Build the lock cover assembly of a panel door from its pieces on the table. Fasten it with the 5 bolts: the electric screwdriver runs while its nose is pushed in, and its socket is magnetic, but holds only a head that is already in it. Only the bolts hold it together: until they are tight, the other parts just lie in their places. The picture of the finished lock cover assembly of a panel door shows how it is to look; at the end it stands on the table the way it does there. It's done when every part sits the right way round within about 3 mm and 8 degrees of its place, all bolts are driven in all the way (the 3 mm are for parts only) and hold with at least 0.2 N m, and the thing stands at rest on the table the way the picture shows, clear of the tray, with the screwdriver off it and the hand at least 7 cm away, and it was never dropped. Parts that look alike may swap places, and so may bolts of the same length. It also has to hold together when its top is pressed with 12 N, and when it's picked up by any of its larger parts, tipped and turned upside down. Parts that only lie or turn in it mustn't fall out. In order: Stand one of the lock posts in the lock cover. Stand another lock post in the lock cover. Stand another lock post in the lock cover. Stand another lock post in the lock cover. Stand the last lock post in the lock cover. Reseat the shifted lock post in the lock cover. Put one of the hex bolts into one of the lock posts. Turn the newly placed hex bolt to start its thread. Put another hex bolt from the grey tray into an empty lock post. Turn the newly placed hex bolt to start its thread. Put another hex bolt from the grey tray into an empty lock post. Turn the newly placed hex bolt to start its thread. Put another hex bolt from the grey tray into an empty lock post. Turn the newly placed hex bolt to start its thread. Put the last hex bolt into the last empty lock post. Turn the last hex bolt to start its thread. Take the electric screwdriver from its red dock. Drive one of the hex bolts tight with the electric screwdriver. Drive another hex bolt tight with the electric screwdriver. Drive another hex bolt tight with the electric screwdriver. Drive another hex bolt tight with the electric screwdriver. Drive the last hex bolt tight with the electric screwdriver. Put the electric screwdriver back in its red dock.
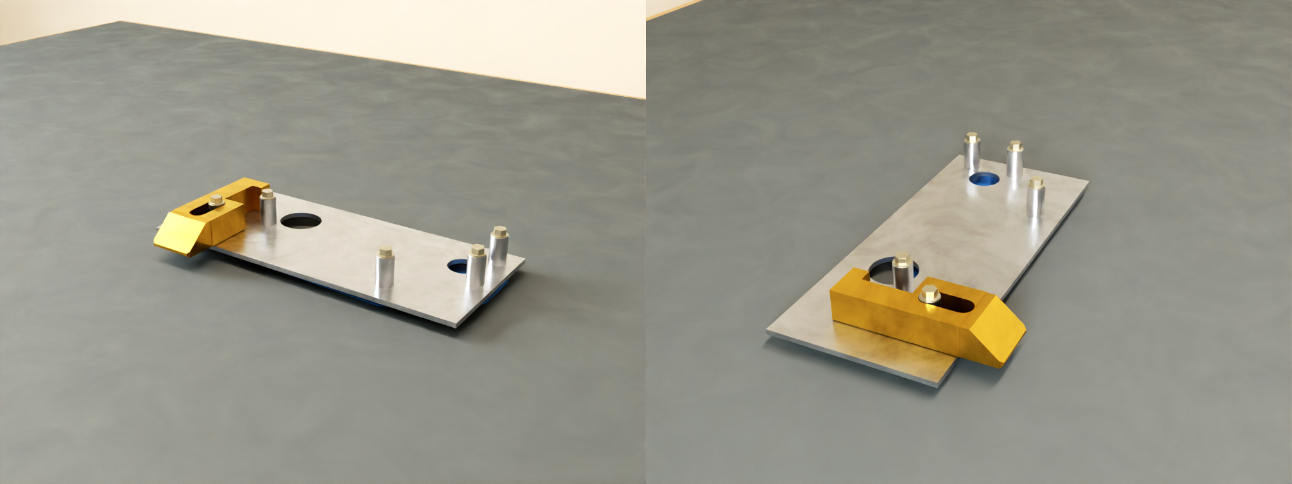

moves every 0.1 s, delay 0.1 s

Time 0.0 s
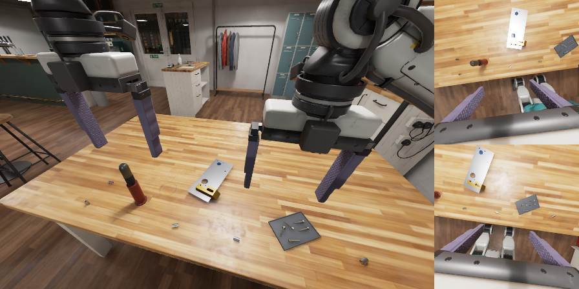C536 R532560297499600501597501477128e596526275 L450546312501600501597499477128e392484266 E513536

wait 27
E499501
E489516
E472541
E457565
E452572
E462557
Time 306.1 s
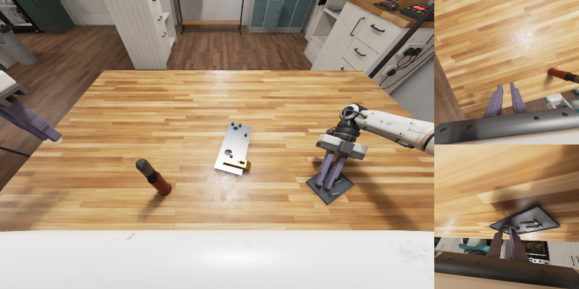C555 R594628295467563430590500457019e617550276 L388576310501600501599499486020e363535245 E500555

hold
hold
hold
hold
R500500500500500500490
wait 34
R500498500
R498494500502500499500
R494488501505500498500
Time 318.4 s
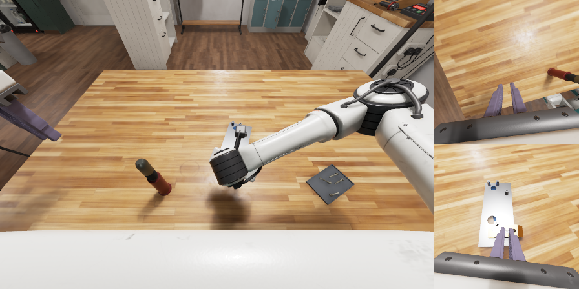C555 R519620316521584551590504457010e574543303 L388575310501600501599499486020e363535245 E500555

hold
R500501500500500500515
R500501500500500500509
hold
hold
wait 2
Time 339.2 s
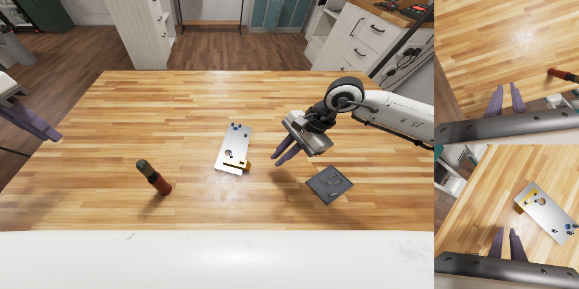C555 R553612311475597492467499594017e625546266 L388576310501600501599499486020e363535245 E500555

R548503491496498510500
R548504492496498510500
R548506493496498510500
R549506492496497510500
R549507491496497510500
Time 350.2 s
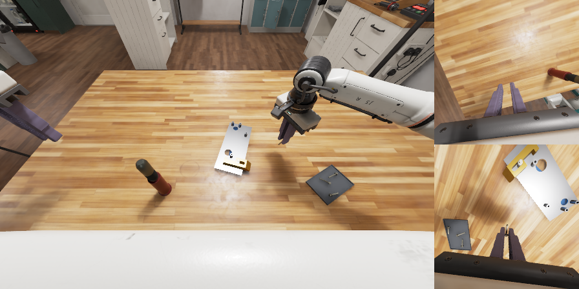C555 R560610335517598506461501592011e609545286 L388576310501600501599499486020e363535245 E500555

R462501523507500483500e438490534
R464502523507500484500e435483528
R465503523508500484500e434486521 Le500500499
R469506519507500486500
R475507515505500489500
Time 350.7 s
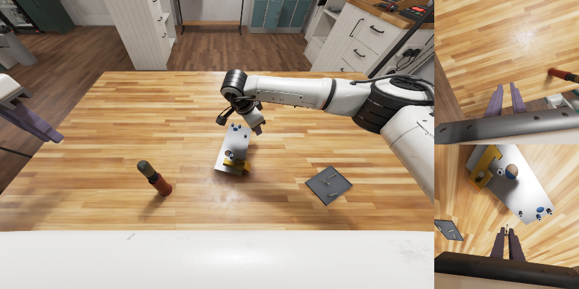C555 R539612348548586519462501593011e573541303 L388577310501600501599500486020e363535245 E500555

R483507510504499493500
R490507505502499496500
R495506502
R498503501500500500500
hold
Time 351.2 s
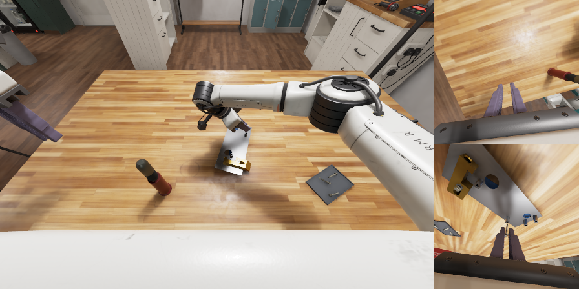C555 R530614353559577523462501593011e556543304 L388576310501600501599499486020e363534245 E500555

hold
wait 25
R500501500
R500502499
R501502499
R501503499
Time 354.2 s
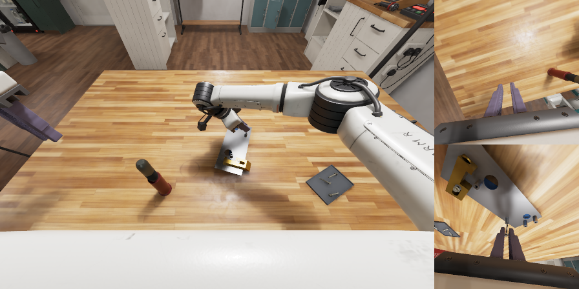C555 R530615353559577523462501593011e556543304 L388576310501600501599499486020e363534245 E500555

R501504499
R501503500
R500502500
R500502500
R500502500
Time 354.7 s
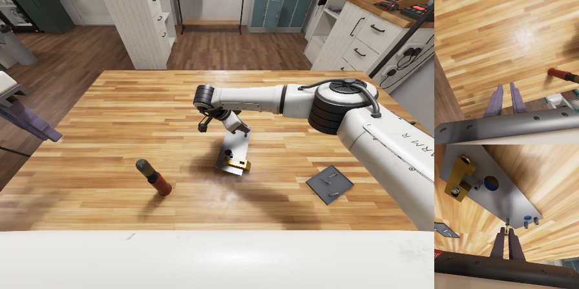C555 R531616352559577523462501593011e556544304 L388576310501600501599499486020e363534245 E500555

hold
hold
hold
hold
hold
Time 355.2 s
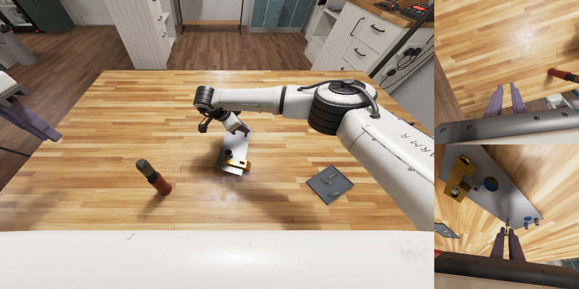C555 R531617352559577523462501593011e556544304 L388576310501600501599499486020e363534245 E500555

hold
R500501500
R500503500
R500505500
R499506500
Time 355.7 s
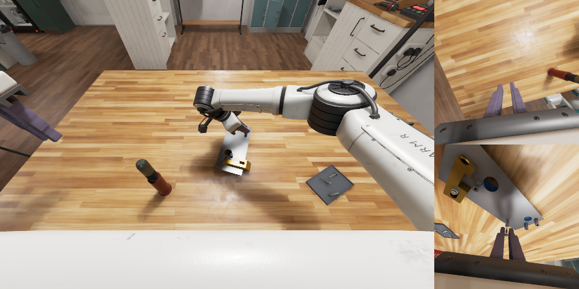C555 R531617352559577523462501593011e556545304 L388576310501600501599499486020e363534245 E500555

R499507500
R500507500
R500506500
R500505500
R500503500
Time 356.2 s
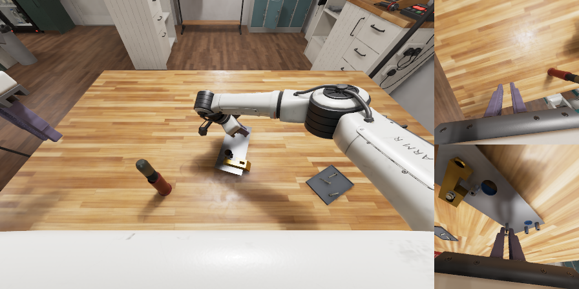C555 R530621352559577523462501593011e555547304 L388576310501600501599499486020e363534245 E500555

R500502500
hold
hold
hold
hold
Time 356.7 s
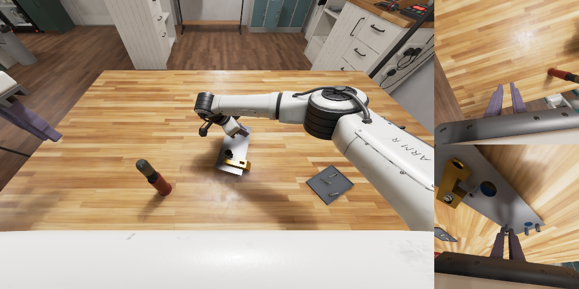C555 R531622352559577523462501593011e555547304 L388576310501600501599499486020e363534245 E500555

hold
hold
R500501500
R500502500
R500503499
hold
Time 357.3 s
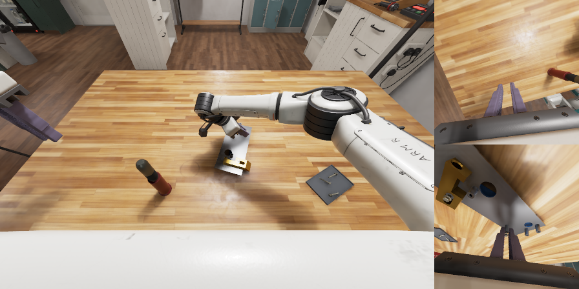C555 R530622352559577523462501593011e554547303 L388576310501600501599499486020e363534245 E500555

R500501501
hold
R499501501
hold
R499501499
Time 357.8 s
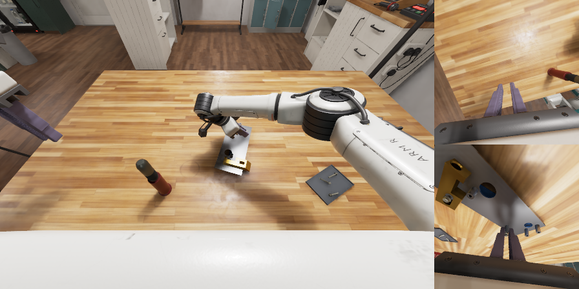C555 R530623353559577523462501593011e554548303 L388576310501600501599499486020e363534245 E500555

R499501498
R500501498
hold
R501501499
R502501500
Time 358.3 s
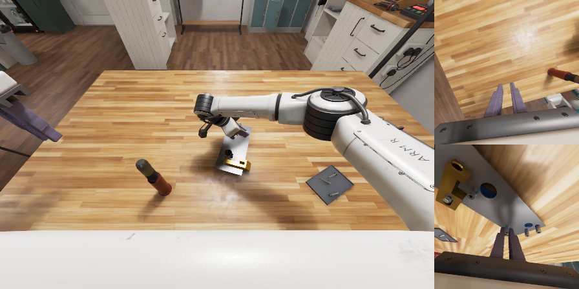C555 R530623352559577524462501593011e554548303 L388576310501600501599499486020e363534245 E500555

hold
R501501501
R501501501500500499500
R500501500500500499515
R500501500500500500509
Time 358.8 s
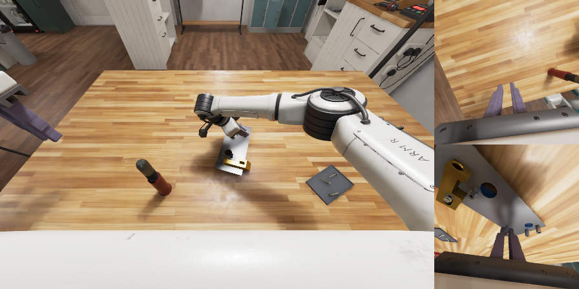C555 R530623352559577523462501593011e554548303 L388576310501600501599499486020e363534245 E500555

hold
hold
hold
hold
hold
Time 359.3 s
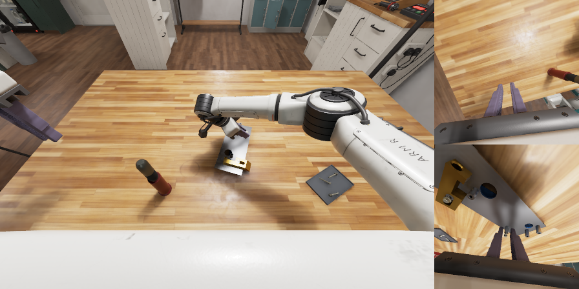C555 R530623352559577523462501593020e554548303 L388576310501600501599499486020e363534245 E500555

hold
hold
hold
hold
hold
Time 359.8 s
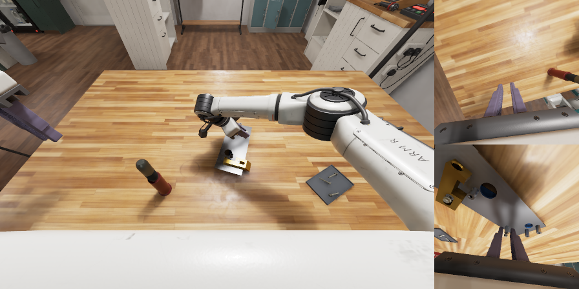C555 R530623352559577523462501593020e554548303 L388576310501600501599499486020e363534245 E500555

hold
hold
hold
hold
hold
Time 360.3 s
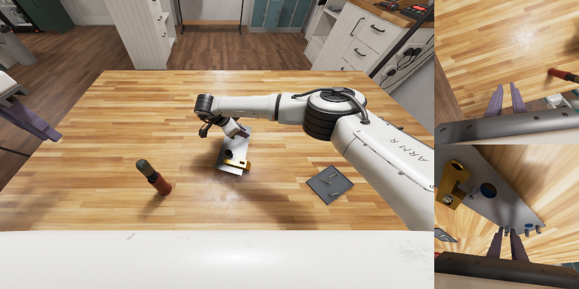C555 R530623352559577523462501593020e554548303 L388576310501600501599499486020e363534245 E500555

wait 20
R500500500499499501500
R501500501498497504500
R501499501497494508500
R501498500495491511500
R501498500493490513500
R500498501492490513500
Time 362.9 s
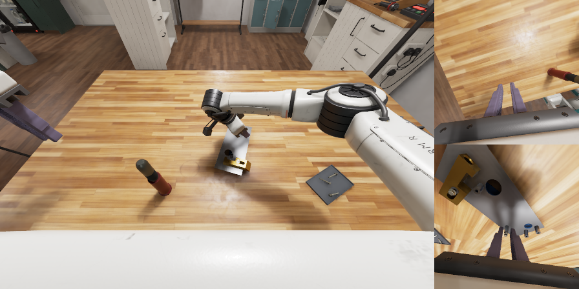C555 R531622352548584524454501589020e563546304 L388576310501600501599499486020e363534245 E500555

R500499500492489513500
R500499499492489513500
R501499500491490512500
R501500501490490511500
R501500501490490511500
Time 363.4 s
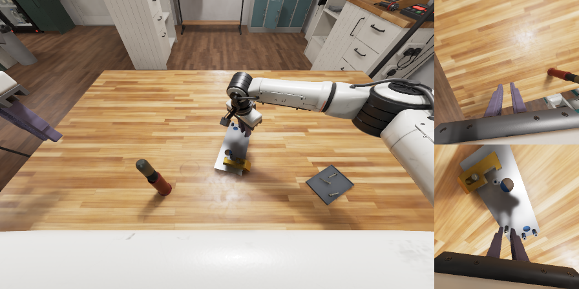C555 R531621352522596517436500577020e579544302 L388576310501600501599499486020e363534245 E500555

R500500500490490511500
R500499500491491509500
R500499500492493507500
R501500500495490504500
R501500500498483501500
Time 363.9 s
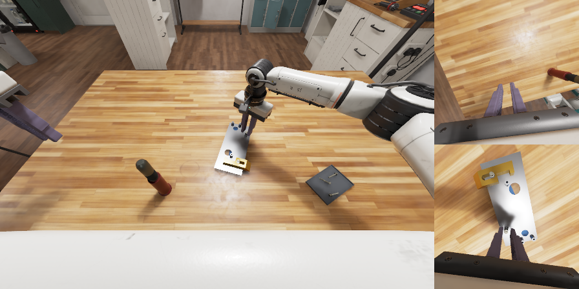C555 R531621353502600502424500565020e584545300 L388576310501600501599499486020e363534245 E500555

R501500500500472500500
R500500500500460500500
R500500500500453500500
R500500501500451500500
R501500501500451500500
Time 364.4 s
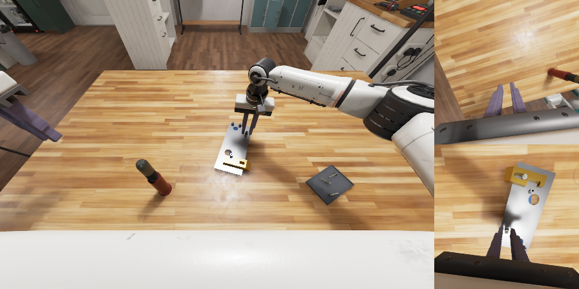C555 R531621352501600500400501508020e584545300 L388576310501600501599499486020e363534245 E500555

R500500500500451500500
R500500500500451500500
R500500500500451501500
R500500500500451501500
R500500500500451500500
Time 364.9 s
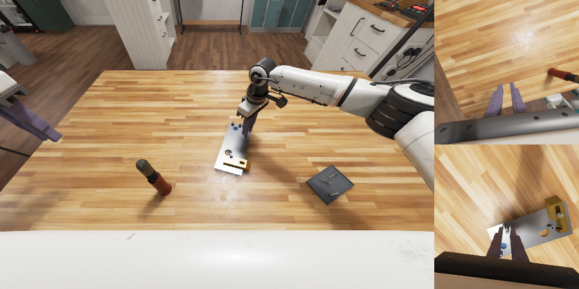C555 R532621353500600501435501424020e585544300 L388576310501600501599499486020e363534245 E500555

R499499500500451500500
R499500500500451500500
R500500500500451500500
R500500499500451500500
R500500499500451500500
